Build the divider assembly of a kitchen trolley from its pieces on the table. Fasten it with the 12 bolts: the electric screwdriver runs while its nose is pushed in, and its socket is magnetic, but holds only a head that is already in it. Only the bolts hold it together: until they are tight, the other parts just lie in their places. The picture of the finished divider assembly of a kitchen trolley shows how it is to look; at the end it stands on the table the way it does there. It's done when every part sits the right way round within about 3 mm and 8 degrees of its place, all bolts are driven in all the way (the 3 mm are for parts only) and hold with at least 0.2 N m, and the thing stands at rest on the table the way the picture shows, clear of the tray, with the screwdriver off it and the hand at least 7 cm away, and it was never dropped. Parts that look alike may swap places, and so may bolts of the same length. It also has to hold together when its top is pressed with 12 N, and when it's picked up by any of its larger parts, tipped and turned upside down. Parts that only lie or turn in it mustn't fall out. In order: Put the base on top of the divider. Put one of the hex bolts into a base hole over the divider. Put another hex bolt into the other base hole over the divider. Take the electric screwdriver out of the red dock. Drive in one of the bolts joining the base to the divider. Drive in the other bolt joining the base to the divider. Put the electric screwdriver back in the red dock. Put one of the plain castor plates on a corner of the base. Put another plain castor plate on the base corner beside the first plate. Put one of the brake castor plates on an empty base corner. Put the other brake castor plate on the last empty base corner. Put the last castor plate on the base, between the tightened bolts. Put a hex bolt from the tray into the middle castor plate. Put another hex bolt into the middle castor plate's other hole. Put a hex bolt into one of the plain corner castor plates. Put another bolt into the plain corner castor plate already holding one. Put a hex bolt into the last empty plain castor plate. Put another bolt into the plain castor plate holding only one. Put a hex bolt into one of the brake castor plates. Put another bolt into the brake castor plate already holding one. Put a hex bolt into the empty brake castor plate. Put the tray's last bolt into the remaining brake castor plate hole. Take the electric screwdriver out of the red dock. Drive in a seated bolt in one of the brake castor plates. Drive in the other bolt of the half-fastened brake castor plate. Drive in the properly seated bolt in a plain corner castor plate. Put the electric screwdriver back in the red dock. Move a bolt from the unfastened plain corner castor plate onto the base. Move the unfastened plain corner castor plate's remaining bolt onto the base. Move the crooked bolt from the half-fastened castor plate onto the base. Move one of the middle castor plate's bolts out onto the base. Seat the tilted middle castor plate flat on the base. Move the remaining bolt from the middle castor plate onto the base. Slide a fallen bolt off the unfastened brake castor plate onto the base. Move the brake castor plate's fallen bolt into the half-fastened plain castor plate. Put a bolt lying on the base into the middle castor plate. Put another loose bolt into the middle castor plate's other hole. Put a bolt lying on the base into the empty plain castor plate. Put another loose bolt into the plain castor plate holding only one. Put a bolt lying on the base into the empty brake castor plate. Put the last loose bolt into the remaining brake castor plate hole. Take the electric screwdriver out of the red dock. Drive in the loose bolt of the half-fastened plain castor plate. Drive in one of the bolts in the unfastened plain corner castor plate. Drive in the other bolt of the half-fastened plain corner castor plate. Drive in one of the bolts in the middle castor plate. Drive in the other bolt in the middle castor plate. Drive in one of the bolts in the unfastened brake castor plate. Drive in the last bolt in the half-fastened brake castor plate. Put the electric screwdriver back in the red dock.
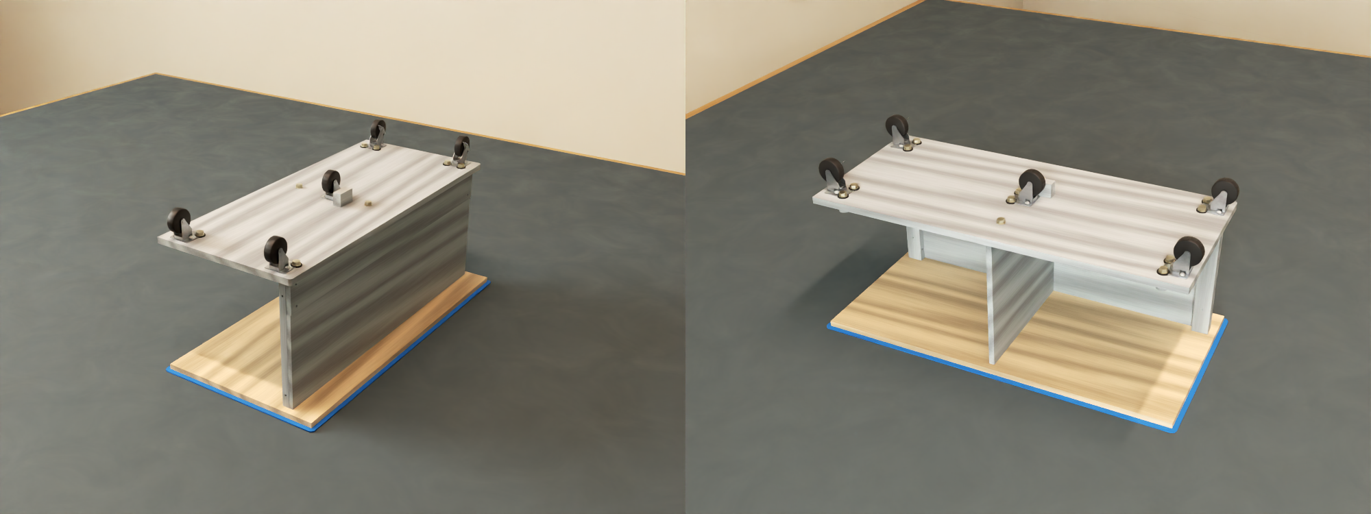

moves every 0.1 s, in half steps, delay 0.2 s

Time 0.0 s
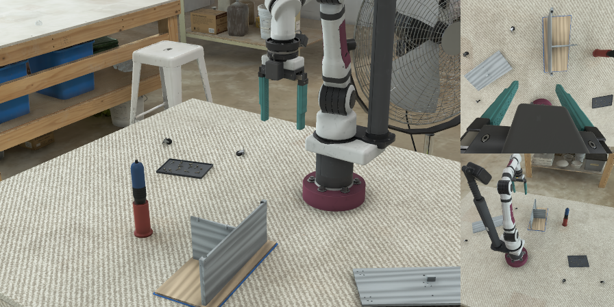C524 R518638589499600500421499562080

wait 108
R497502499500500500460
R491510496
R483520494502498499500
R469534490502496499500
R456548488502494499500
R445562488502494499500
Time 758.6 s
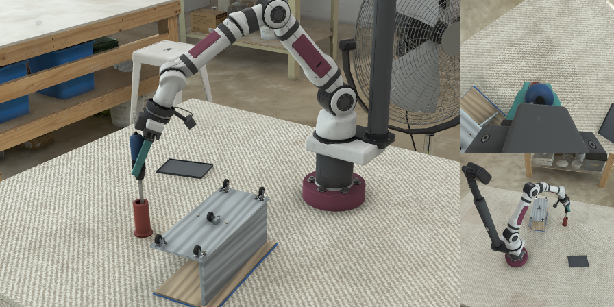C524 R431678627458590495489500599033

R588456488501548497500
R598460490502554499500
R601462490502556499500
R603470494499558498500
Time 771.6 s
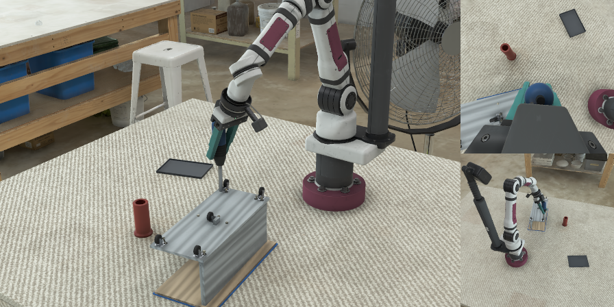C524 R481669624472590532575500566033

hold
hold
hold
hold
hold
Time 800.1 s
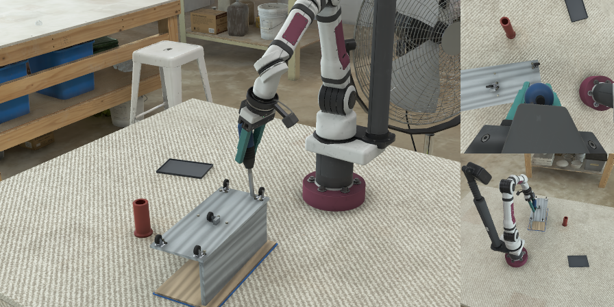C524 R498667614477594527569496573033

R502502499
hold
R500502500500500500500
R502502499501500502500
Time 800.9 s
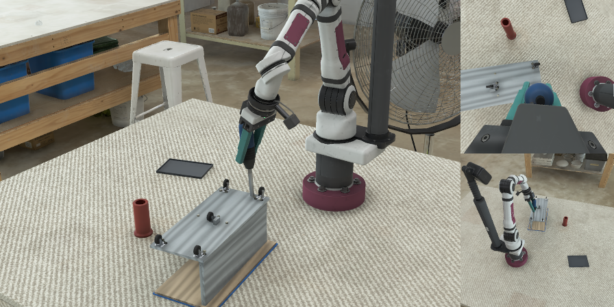C524 R498667613475593528569496573033

R508500498501500502500
R508500498501500502500
R507502496499500503500
R507502496499500503500
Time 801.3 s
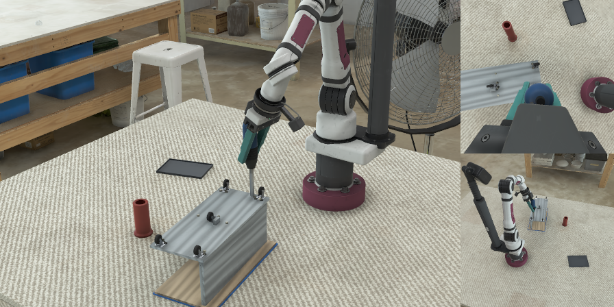C524 R500667613471591529569498573033

R506500499501502502500
R506502499498500501500
R505502497498500501500
hold
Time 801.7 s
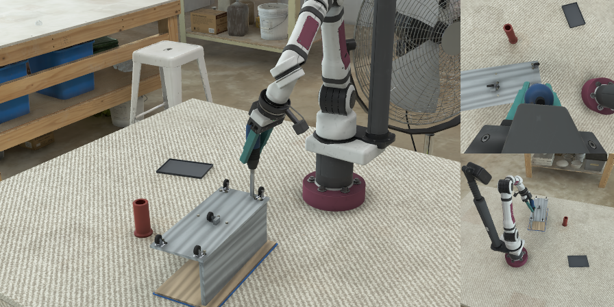C524 R501667613468590530569500573032

hold
hold
hold
R502502499
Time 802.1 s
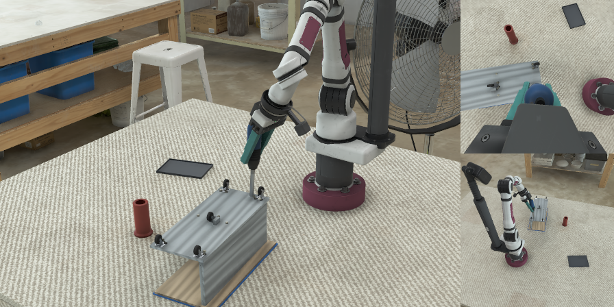C524 R501667612466589531569501573033

hold
R502502499499500498500
hold
hold
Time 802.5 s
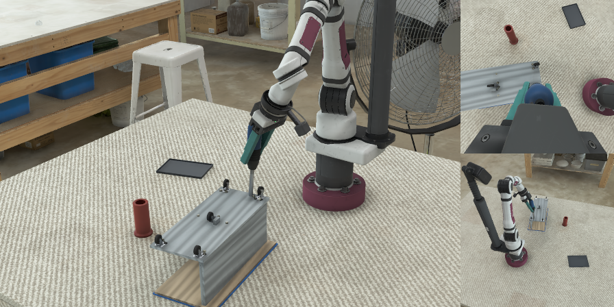C524 R501667612466589531569501573033

R500498500
hold
hold
hold
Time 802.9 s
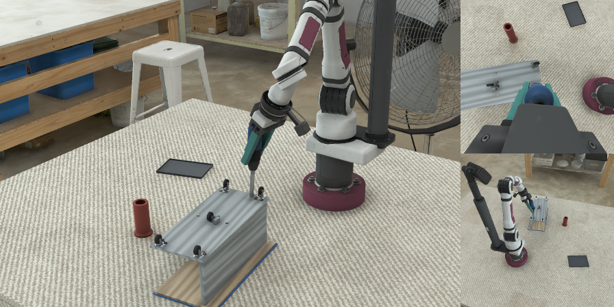C524 R501668612467590530569501573033

R502500499
hold
hold
hold
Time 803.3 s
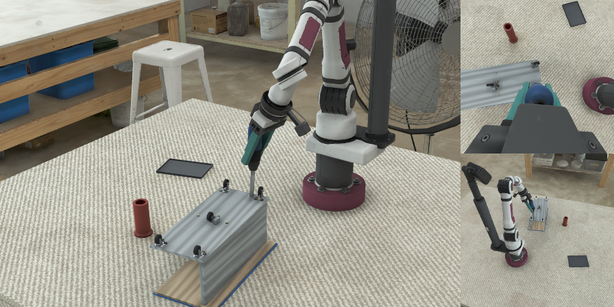C524 R501668612467590530569501573033

hold
hold
R500500500501500502500
hold
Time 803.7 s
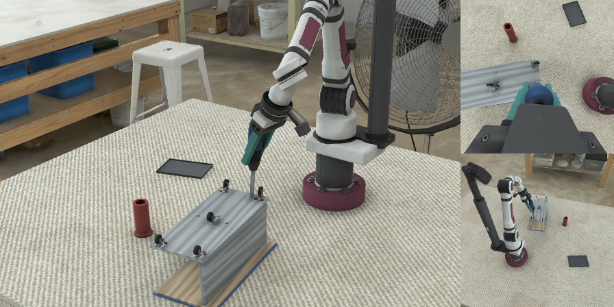C524 R501668612467590530569501573033

hold
hold
hold
hold
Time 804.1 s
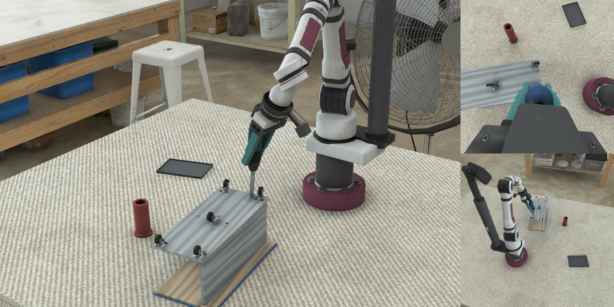C524 R501668612466589530569501573033

R502500499
hold
hold
hold
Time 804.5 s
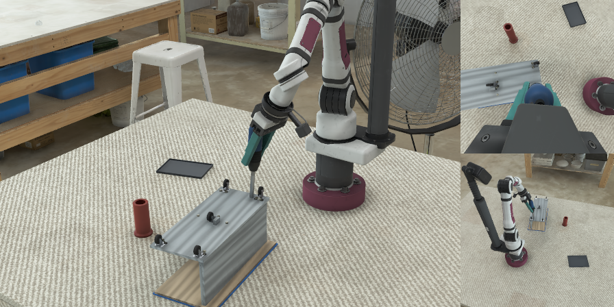C524 R502668612466589530569501573033

hold
hold
R500500500
hold
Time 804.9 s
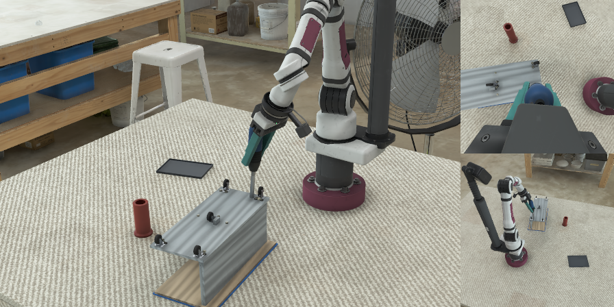C524 R502668612467589530569501573033

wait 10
R498496501
R497494502
R497492502
R496490500
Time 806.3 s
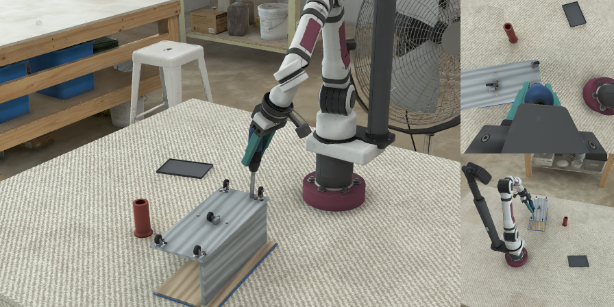C524 R501668612467589530569501573033

R496490500
R498492501
R500494500
R500494500
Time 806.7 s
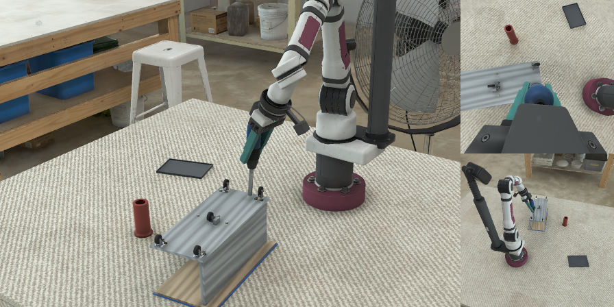C524 R500667612467589530569501573033

R502490499
R502486499
R503484498
R504482500
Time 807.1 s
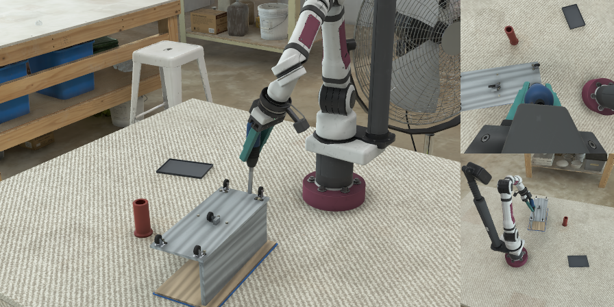C524 R501665613467589530569501573033

R504482500
R503484498
R502484499
R500486500
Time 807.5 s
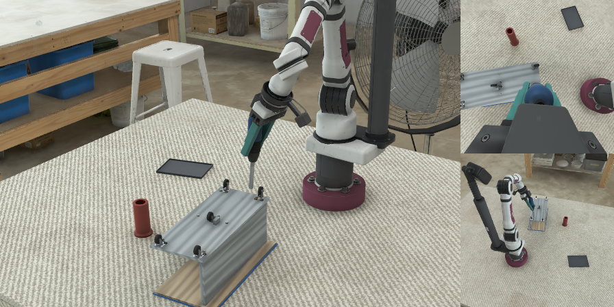C524 R501662612467589530569501573033

R500490500
hold
hold
hold
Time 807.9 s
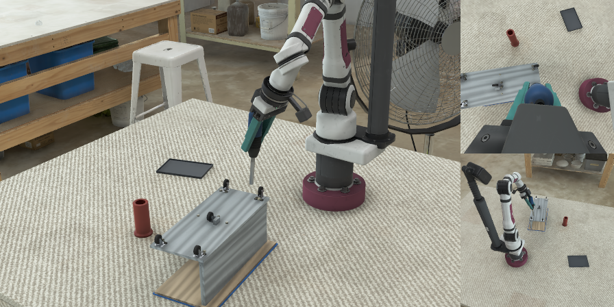C524 R502659612467589530569501573033

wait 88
R499498498500498500500
R496496493500492500500
R488494484499482498500
R475492468497468495500
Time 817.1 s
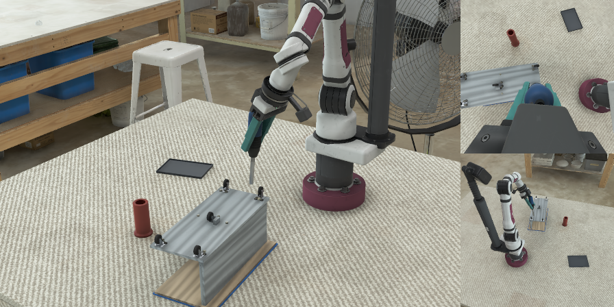C524 R501659612466589530568501574033

R464490454497456495500
R452486437496444498500
R447486424497438499500
R443488413497438499500
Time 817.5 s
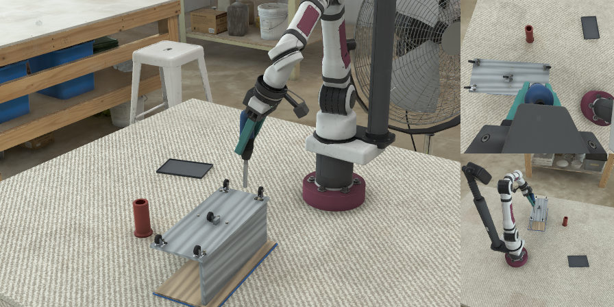C524 R496658604463591520547500588033

R443490406498440501500
R447492404498438501500
R450496402498436501500
R453498402497436502500
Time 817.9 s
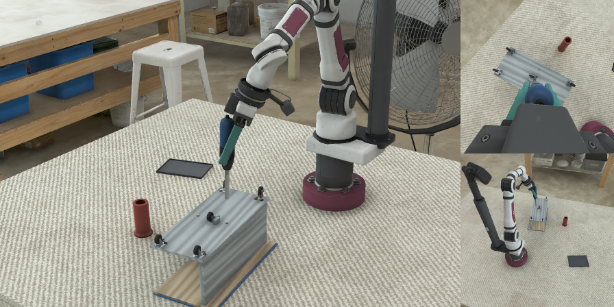C524 R484656585460591502504499600032

R454500404497434502500
R456504408497436502500
R462508414497442502500
R472512431497454502500
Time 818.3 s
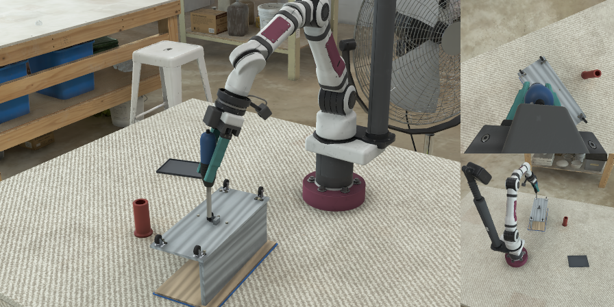C524 R475656565463592484458500591032

R479514452497468502500
R488512472497482502500
R496508489
R499504498498498501500
